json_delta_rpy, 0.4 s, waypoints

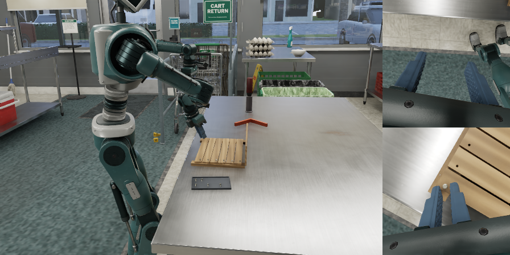R 386 123 37, 39 6 -92, 36 -93 9, 13. L 373 336 230, 0 0 -100, -50 -86 1, 56. Base. Camera -9 -1483 631, 19 93 -32, 98 -21 -2

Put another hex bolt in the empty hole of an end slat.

{"right": {"position": {"x": -0.2, "y": -35.7, "z": 39.9}, "rotation": {"roll": 0.0, "pitch": -0.1, "yaw": 0.0}, "grip": 0.17}, "left": {"position": {"x": -0.4, "y": -0.3, "z": -0.4}, "rotation": {"roll": 0.0, "pitch": 0.0, "yaw": -0.2}}, "base": {"forward": 0.1, "left": 0.0, "turn_left": 0.0}}
